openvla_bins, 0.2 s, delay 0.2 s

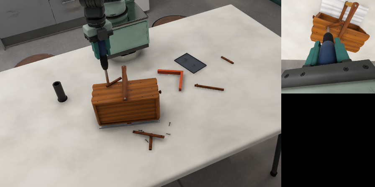R -147 -155 1031, 7 76 64, 85 -39 37, 34. Camera 920, -8 -71 -70

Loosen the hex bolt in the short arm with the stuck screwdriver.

128 128 128 128 128 128 0
